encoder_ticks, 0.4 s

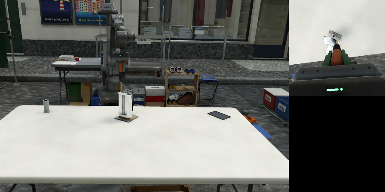R joints -6 22 76 -1 82 23, 532 -16 1125, 1 0 -100, -29 -96 0, 29. Torso joints 445. Base. Camera 2295 -313 1518, -92 25 -31, 25 97 2
1976,2295,2907,2041,2980,2310,29,445,0,0,2048

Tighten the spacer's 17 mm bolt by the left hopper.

1979,2298,2909,2048,2989,2306,0,445,0,0,2048
